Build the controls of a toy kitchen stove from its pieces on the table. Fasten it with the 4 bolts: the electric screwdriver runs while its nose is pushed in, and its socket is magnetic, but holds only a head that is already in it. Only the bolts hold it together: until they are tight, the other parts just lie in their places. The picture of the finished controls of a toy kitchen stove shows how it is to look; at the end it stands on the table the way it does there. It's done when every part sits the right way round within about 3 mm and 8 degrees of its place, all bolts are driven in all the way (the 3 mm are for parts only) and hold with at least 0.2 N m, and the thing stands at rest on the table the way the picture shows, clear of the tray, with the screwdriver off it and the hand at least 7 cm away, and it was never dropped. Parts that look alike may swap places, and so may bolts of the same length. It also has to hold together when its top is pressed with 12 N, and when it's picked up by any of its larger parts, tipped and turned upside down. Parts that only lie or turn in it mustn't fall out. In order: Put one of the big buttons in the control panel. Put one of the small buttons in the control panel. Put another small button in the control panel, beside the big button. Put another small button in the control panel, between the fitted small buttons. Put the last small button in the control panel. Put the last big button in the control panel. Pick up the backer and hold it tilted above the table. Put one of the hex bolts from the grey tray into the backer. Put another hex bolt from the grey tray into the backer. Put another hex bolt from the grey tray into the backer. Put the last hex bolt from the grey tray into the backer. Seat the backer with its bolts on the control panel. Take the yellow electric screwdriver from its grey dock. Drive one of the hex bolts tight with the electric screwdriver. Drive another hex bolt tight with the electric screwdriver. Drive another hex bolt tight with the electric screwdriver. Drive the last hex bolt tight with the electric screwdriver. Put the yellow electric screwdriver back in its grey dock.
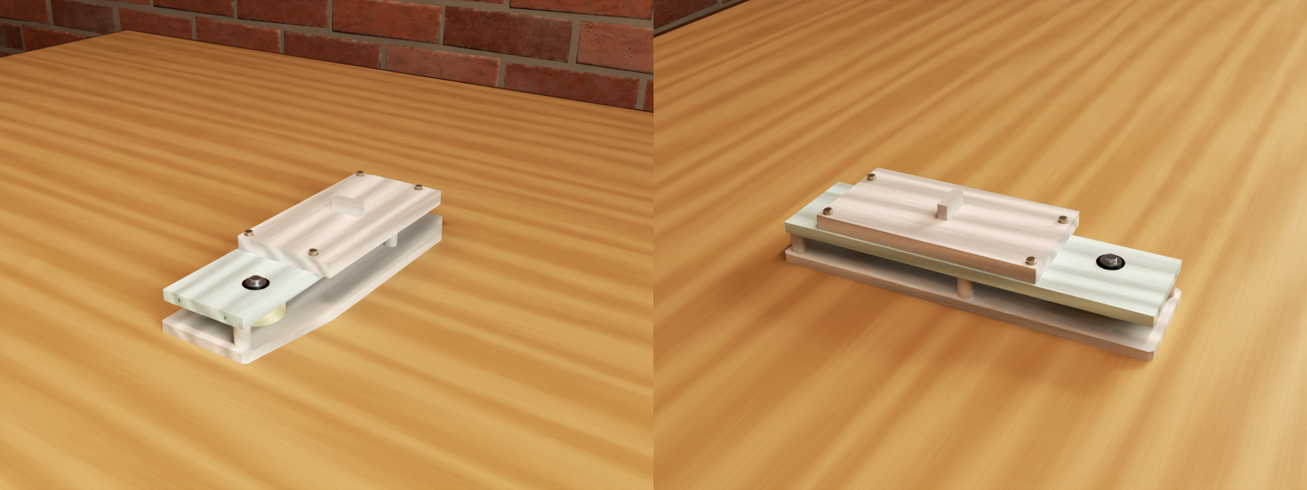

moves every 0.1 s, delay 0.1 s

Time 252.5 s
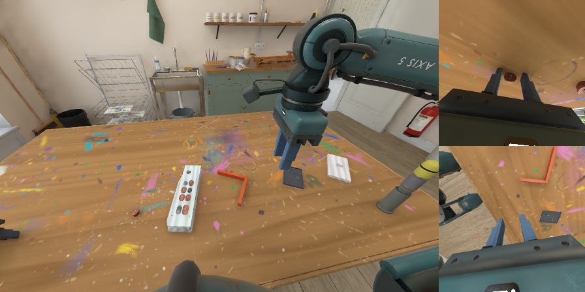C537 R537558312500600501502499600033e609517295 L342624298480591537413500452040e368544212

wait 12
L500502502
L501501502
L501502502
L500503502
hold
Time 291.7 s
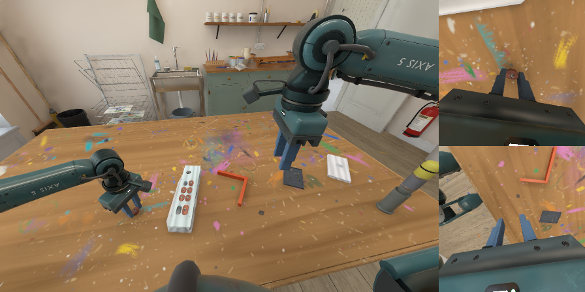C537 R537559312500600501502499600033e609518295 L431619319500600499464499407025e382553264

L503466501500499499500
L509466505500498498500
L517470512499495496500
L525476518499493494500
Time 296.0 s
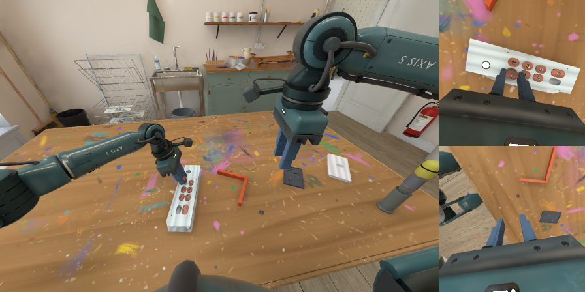C537 R537558312500600501502499600033e609517295 L468613346532595500501500400025e406558286

L500504501
L500502500
L500501498
hold
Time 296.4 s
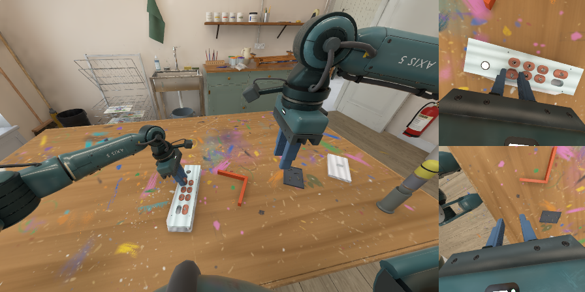C537 R537558312500600501502499600033e609517295 L468615346532595500501500400025e406558286

L500501501
L499501502500500502500
L500501500500500506500
L500500499500500509500
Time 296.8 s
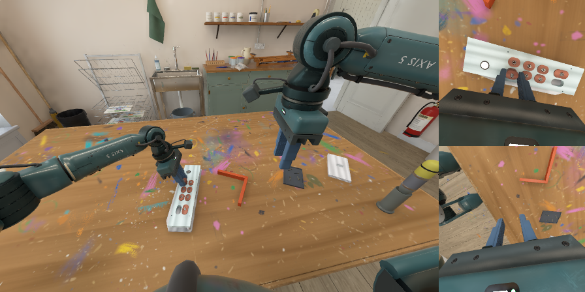C537 R537558312500600501502499600033e609517295 L468615346530595500501500400025e407557286

L500500501500500511500
L500501501500500512500
L500501500501500512500
L500502499501500511500
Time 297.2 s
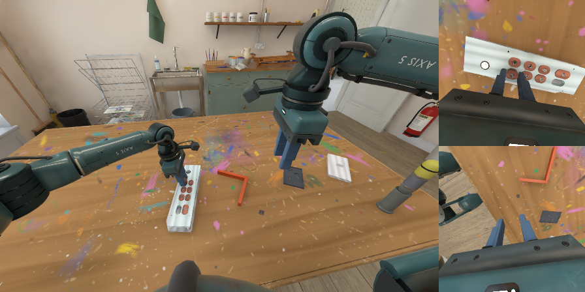C537 R537558312500600501502499600033e609517295 L468615346514599500501500400025e412554290

L500501500500500511500
L500502500500500508500
L500503500500500504500
L500503500
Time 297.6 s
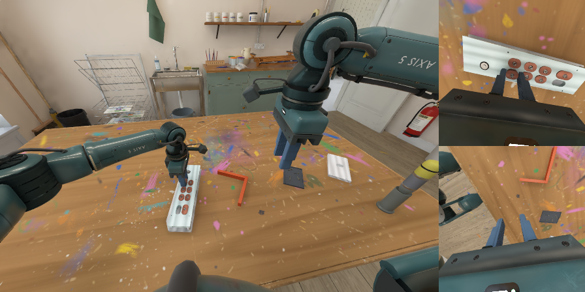C537 R537558312500600501502499600033e609517295 L468616346501600501501501400025e416553292

hold
hold
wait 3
L500502500500500500514
L500502500500500500509
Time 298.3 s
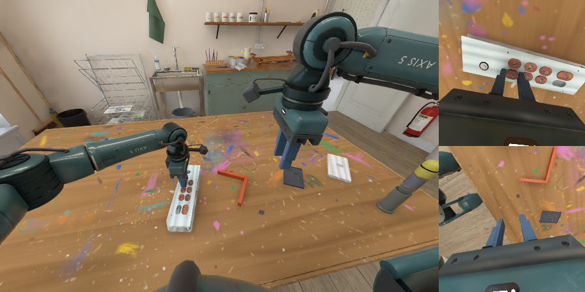C537 R537558312500600501502499600033e609517295 L468616346501600500501500400025e417553292

hold
hold
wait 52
L501500499
L501493499
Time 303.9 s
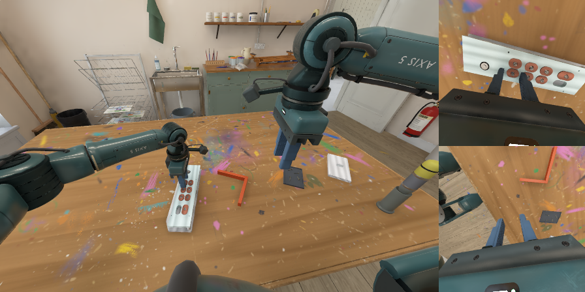C537 R537558312500600501502499600033e609517295 L468616346501600500501500400033e417553292

L501485499
L499476499
L495472497500499500516
L485474493500497500500
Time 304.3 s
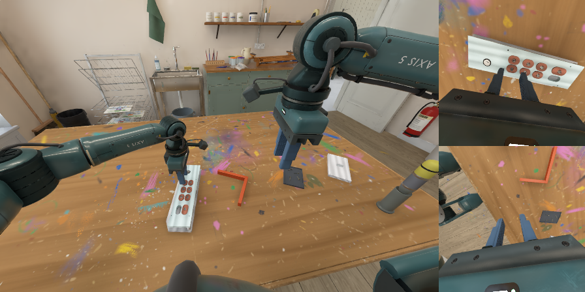C537 R537558312500600501502499600033e609517295 L468608345501600500501500400038e415548292

L474478489500495500500
L463482484500493500500
L457484481499492500500
L453488480499491500500
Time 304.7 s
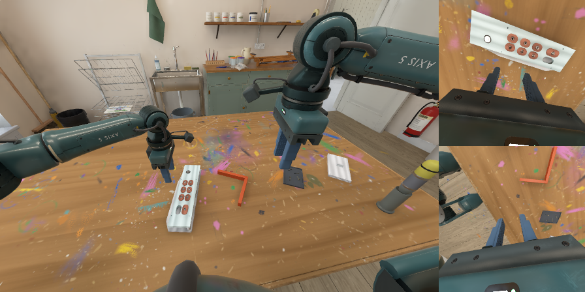C537 R537558312500600501502499600033e609517295 L454600339501600501510501401050e402544285

L452491481499490500500
L453494481500490500500
L453496480500491500500
L451497479499491500500
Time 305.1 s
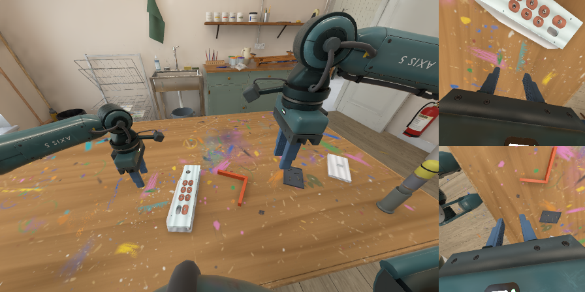C537 R537558312500600501502499600033e609517295 L437597332501600501522501403050e390543275

L450498479499491500500
L451499479499491500500
L453499480499490500500
L454498479499490500500e481495464
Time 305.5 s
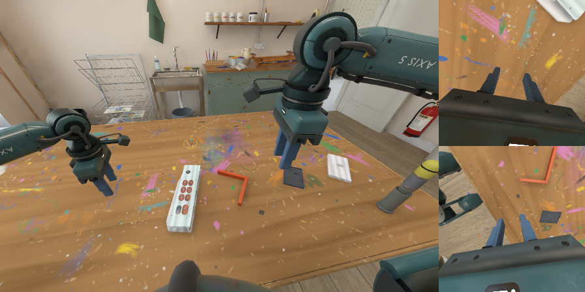C537 R537558312500600501502499600033e609517295 L416596323501600500535500406050e379543260

L453497477500491500500
L452498477500491500500
L451500478499490501500
L451499480499490501500
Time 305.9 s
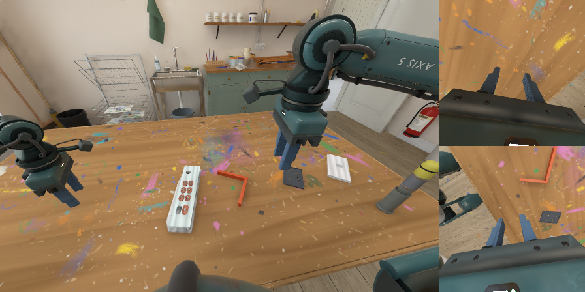C537 R537559312500600501502499600033e609518295 L394596313501600500549499413050e370543241

L451497479500491500500
L451498479500491500500
L451500479500490500500
L451503479500490500500
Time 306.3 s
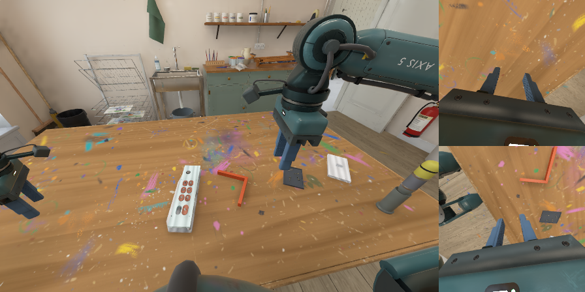C537 R537559312500600501502499600033e609518295 L374595304501600500561499421050e368543229

L451504479500491501500
L451504479499491501500
L451504480499491500500
L451503480500490500500
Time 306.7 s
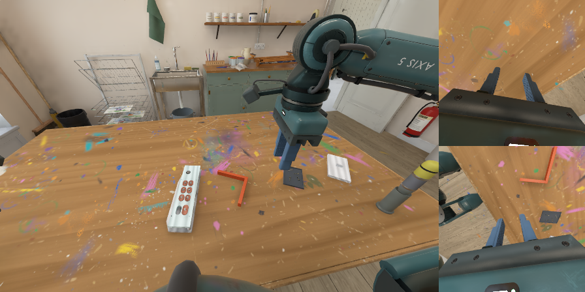C537 R537559312500600501502499600033e609518295 L353597295501600500571499430050e368543222

L450503479500490501500
L450505479500491501500
L451506480500491501500
L451507480500491500500
